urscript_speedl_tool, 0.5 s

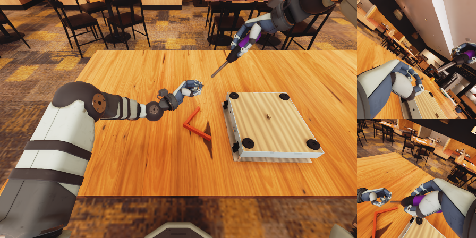R 177 232 468, -47 88 -13, -19 4 98, 25, tips 13 16 105, 17 53 105, 3 54 105, -11 48 102. L 91 368 458, 99 -15 -8, -7 3 -100, 0, tips 15 -33 90, 16 -43 92, 6 -36 57, -8 -35 51. Base. Head 0 50. Camera 556, 0 77 64, 100 0 0

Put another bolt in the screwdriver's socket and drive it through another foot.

speedl(in_tool([0.001, -0.019, -0.035, -0.08, -0.01, 0.24]), a=5) # right
rq_move(222) # right
set_thumb([0.000, 0.000, 0.000]) # right
set_index([0.000, 0.000, 0.000]) # right
set_middle([0.000, 0.000, 0.000]) # right
set_ring([0.000, 0.000, 0.000]) # right
speedl(in_tool([0.002, -0.001, 0.002, 0.14, -0.05, -0.02]), a=5) # left
rq_move(255) # left
set_thumb([0.000, 0.000, 0.000]) # left
set_index([0.000, 0.000, 0.000]) # left
set_middle([0.000, 0.000, 0.000]) # left
set_ring([0.000, 0.000, 0.000]) # left
set_base([0.000, 0.000, 0.000])
set_head([0.00, 0.00])
